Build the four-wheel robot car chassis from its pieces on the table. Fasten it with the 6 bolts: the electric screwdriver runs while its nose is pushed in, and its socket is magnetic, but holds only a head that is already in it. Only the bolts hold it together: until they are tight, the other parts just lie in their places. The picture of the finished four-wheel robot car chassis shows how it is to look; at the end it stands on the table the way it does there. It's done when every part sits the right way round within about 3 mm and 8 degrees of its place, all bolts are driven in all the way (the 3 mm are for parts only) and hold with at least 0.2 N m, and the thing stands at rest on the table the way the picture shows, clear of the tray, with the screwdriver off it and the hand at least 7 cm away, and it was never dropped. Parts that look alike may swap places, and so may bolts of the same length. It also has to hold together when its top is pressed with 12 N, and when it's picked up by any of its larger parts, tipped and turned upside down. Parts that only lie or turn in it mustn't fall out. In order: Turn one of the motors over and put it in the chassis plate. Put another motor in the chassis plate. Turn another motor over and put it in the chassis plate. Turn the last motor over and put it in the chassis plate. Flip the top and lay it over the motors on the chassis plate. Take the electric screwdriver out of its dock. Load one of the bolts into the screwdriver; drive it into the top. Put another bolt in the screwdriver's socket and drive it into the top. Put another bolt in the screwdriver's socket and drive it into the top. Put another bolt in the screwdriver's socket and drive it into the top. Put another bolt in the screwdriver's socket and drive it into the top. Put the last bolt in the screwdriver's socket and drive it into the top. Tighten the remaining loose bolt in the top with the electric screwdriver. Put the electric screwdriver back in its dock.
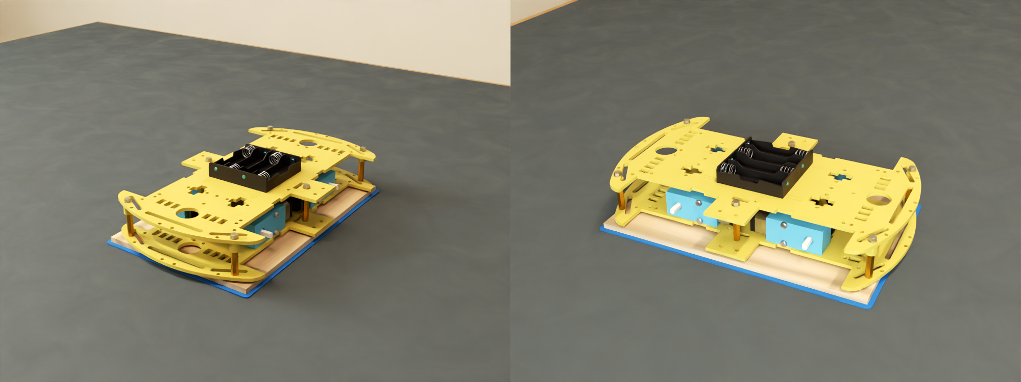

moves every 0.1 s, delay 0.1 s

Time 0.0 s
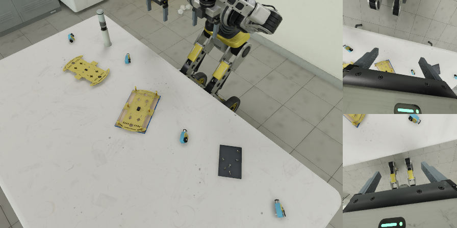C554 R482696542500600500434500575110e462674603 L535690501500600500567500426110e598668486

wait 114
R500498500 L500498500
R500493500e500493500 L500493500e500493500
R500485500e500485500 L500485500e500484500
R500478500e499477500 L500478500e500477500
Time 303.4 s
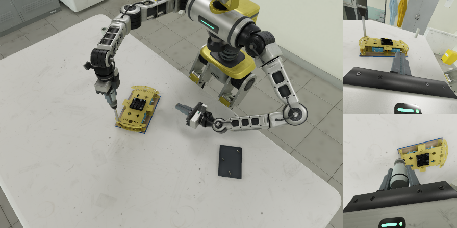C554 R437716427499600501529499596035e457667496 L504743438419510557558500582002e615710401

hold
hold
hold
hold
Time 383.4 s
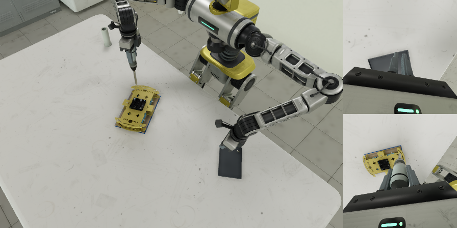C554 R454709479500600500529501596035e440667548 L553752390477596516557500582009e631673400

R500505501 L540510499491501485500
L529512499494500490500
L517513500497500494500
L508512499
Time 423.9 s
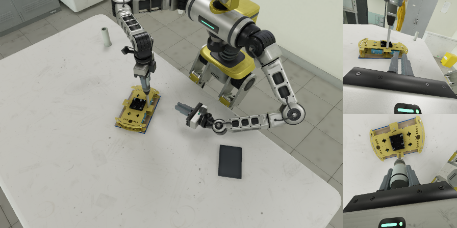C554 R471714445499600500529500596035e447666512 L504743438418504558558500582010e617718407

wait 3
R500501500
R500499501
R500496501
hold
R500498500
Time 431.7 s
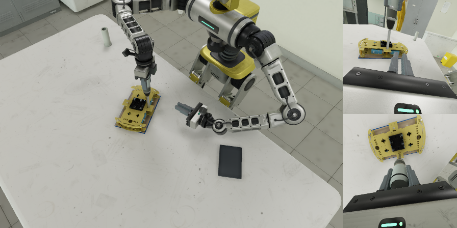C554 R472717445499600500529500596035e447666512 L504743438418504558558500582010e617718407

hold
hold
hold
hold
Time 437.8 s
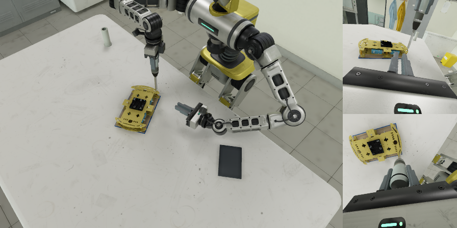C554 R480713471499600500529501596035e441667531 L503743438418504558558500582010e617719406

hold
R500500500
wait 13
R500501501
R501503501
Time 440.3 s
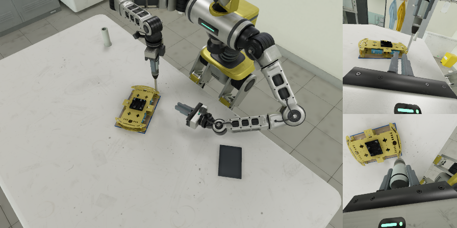C554 R480716472498600500529501596035e441669531 L504743438418504558558500582010e617719406

R500504500
R500504500
hold
R500504500
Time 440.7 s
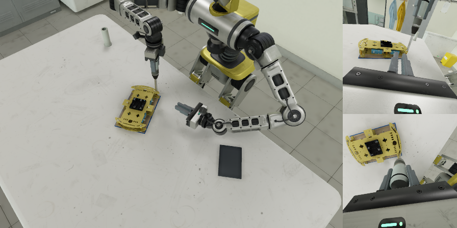C554 R480717472499600500529501596035e441669531 L504743438418504558558500582010e617719406

R500505500
hold
hold
hold
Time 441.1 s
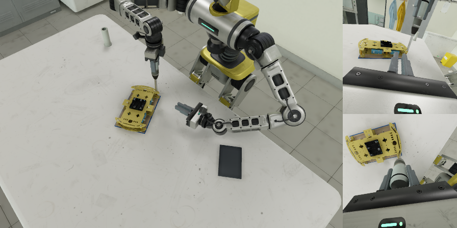C554 R480717472498600500529501596035e441669531 L504743438418504558558500582010e617719406

R500505500
hold
hold
hold
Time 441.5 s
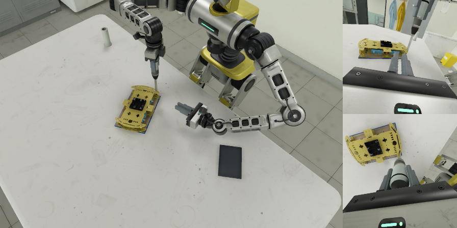C554 R480717472498600500529501596035e441669531 L504743438418504558558500582010e617719406

R500505500
hold
hold
hold
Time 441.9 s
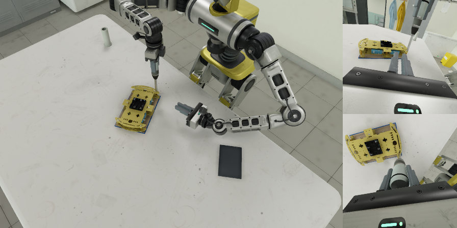C554 R480717472498600500528501596035e441670531 L504743438418504558558500582010e617719406

hold
hold
hold
hold
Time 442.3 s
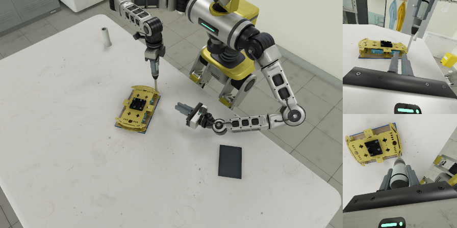C554 R480717472498600500529501596035e441669531 L504743438418504558558500582010e617719406

Re499535495
hold
R500503500
R500501500e500494503
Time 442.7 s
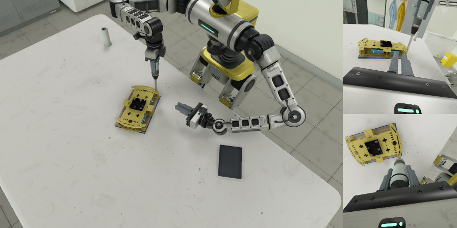C554 R480717472498600500529501596035e440678529 L504743438418504558558500582010e617720405

R500498500 Le500499500
R500494500
R500493501
R500493501
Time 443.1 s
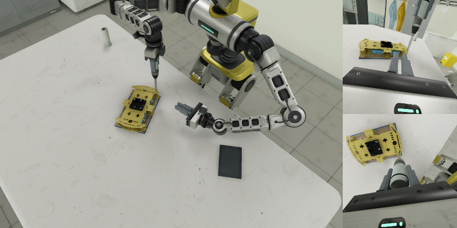C554 R480716472499600500529501596035e440674530 L503743438418504558558500582010e617719405

R499493500
hold
hold
hold
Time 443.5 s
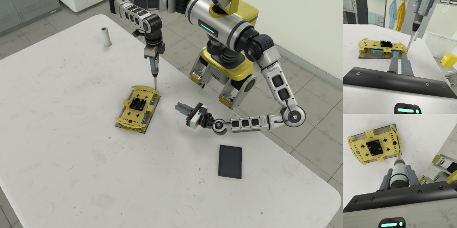C554 R480714472499600500529501596035e441673530 L503743438418504558558500582010e617720405

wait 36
R501497500 L500499500
R501494500 L501496499499501500500
R500488501e501489501 L502493496496503499500
R499480502e502479504 L503492491491507498500
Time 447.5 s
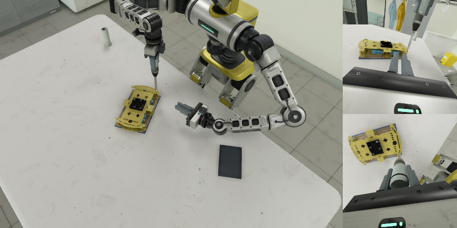C554 R480711472499600500529501596035e441671530 L504742437419506559559501581010e617718404

R494476503500501500500e502477509 L506492486486510497500
R488476507499502501500 L509494480481514497500
R480479514499503501500e500482526 L511496476477517496500
R473485522499504502500 L512499474475519495500
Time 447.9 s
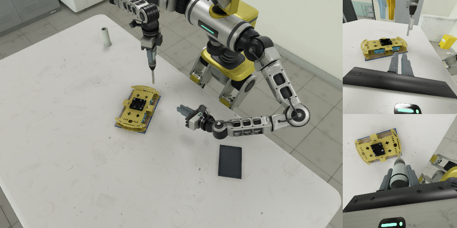C554 R475702475498600499532502595035e441663537 L507739429433526569574519565010e614708396

R466492528498505502500 L514501473474519495500
R461497531498506502500e500507548 L514500471474519495500
R459499533498506502500 L514499470474519494500
R459498533498506503500 L513498470474519494500
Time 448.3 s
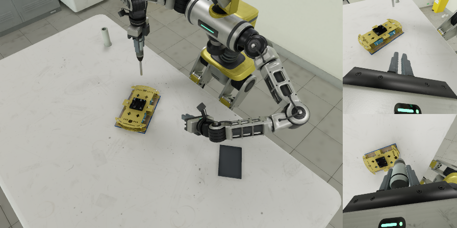C554 R461700487495600497539505592035e441664552 L512739418453554570588531536010e610703392

R460497534498506503500 L512498469475520495500
R462495535498507503500 L513497469475520495500
R465494536498507503500 L513496469474520495500
R467493539498507503500 L513496468474519495500
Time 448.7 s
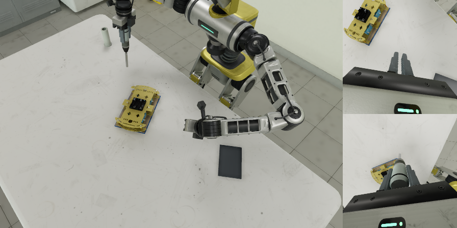C554 R445699502491599494547510588035e445668571 L518738405476581554595530497010e602699389

R469495543498507503500 L513497467474519495500
R471497546498507503500 L513498467474520495500
R473498546498507503500 L512498468475519495500
R474498543498507503500 L510497471478516496500
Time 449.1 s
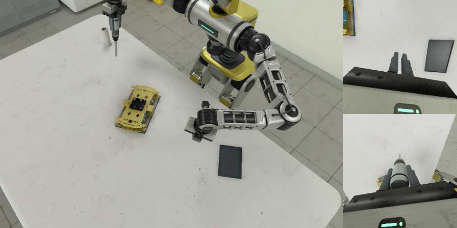C554 R432697521486599492555515582035e453673587 L523736390493597523591516460010e597695387

R476498543498508503500 L508497476483513497500
R478498546498508503500 L506497484488509497500
R481498549497507503500 L503498491493505498500
R485497550497507503500
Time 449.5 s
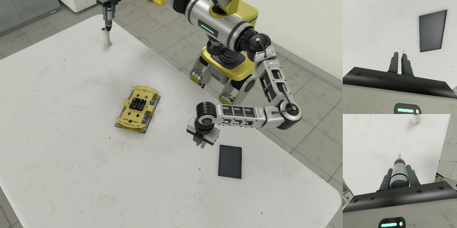C554 R422697541481598490563520575035e464677599 L526735381500600501583501444010e597693386

R489496551498508503500 L500500500499501500500
R493497552498508503500e528512518
R494499552498507503500 Le501498500
R494499548498507503500e528502515 L500500500
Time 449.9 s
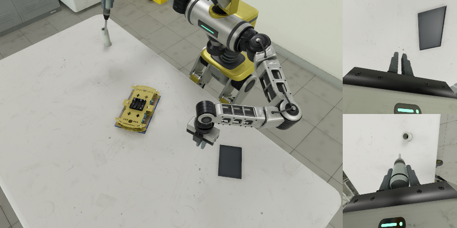C554 R418697563475596489570526566035e476681608 L526735381500600499582500443010e597693386

R494499540498506503500
R495500530499504502500e518496508
R496502518500503501500
R497503508500502499500
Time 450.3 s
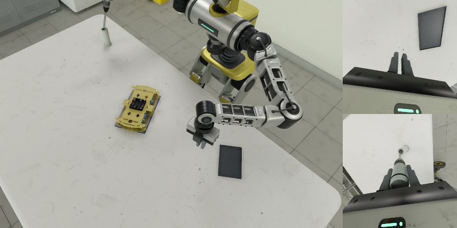C554 R416697579472595488574529560035e487681613 L526735381500600499582500443010e597691386

R496504502501501498500
R494504497502500496500
R493505496503500495500
R491506495503500494500
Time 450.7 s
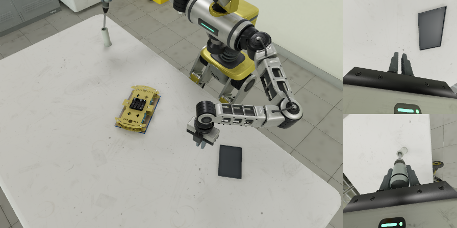C554 R413699580477597491576524560035e484679612 L526735381500600499582500443010e597691386

R490507495503500493500
R489508494504500492500
R488510494504500491500
R488514494504500491500
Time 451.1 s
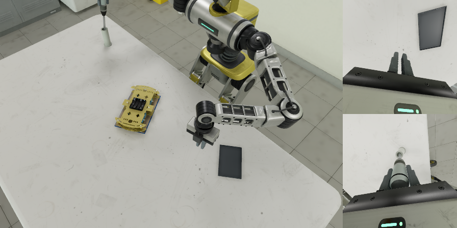C554 R409703578487599496578513561035e477678609 L526735381500600499582500443010e597691386

R489518495504500492500
R491523497503500494500e487503490
R494527498502500496500
R496528500
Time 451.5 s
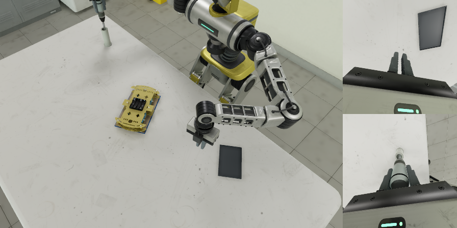C554 R405712576499600500579501561035e469677604 L526735381500600499582500443010e597692386

R499525500
R501522501
R502516499
R501510499
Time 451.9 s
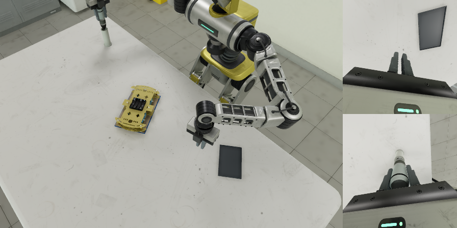C554 R404724576499600501579500561035e470677604 L526735381500600499582500443010e597692386

R501506499
R501503500
hold
hold
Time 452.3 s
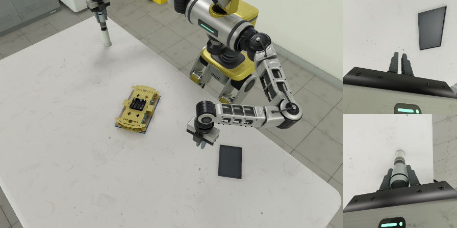C554 R404726576498600501579501561035e470677605 L526735381500600499582500443010e597692386

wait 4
R502501501500500499528
hold
hold
hold
R500500499500500499503
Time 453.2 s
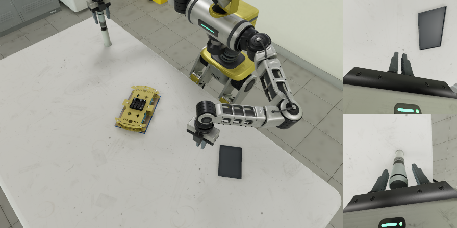C554 R405726576499600501579501561063e471677605 L526735381500600499582500443010e597692386

hold
hold
hold
hold
R500497500
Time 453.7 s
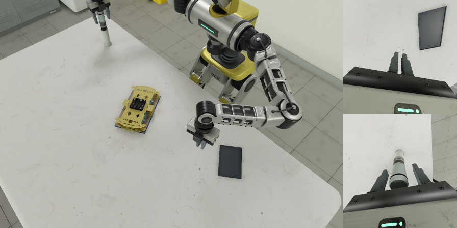C554 R404726576500600501579500561066e470677604 L526735381500600499582500443010e597692386

R500492500
R500484500
R500477500
R500471500
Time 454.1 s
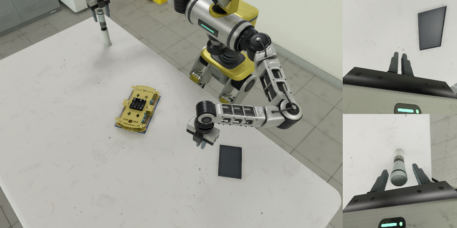C554 R405720576500600500579500561066e470677604 L526735381500600499582500443010e597692386

R500467499
R499467499
R498472499
R498480500
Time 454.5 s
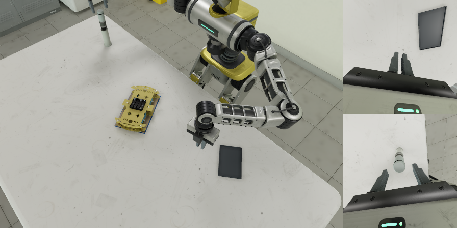C554 R404707576499600500579500561066e467677602 L526735381500600499582500443010e597692386

R499488500
R500494500
hold
hold
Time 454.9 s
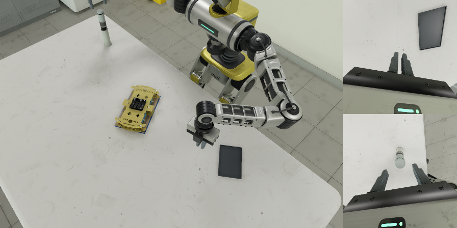C554 R404703576500600500579500561066e465677600 L526735381500600499582500443010e597692386

hold
hold
hold
hold
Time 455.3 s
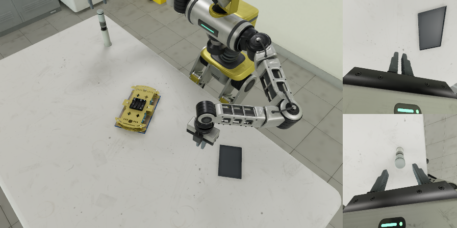C554 R404703576500600501579500561066e465677600 L526735381500600499582500443010e597692386

hold
hold
hold
hold
